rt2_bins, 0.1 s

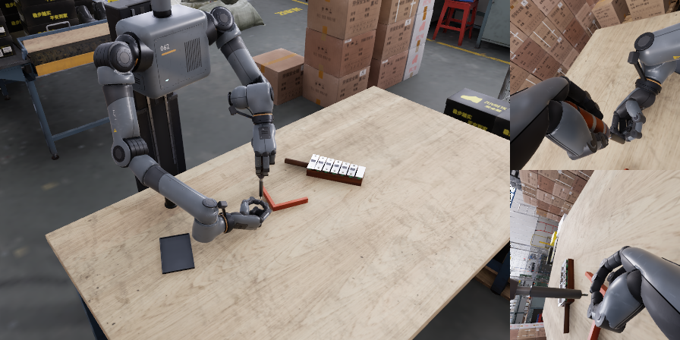R 550 -80 79, -32 94 8, 82 32 -47, 0, tips 17 41 107, 24 52 108, 6 44 69, -13 41 61. L 550 -81 215, -3 2 -100, -76 65 4, 21, tips 17 -27 123, 25 -63 125, 6 -65 125, -14 -43 56. Base. Camera 1245 -891 991, -53 60 -59, 75 66 -1

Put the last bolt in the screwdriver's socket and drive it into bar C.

0 129 122 128 124 127 130 255 128 125 128 128 130 129 128 128 130 128 128 130 129 131 133 128 128 128 239 128 128 128 128 128 128 128 128 128 128 128 128 128 128 128
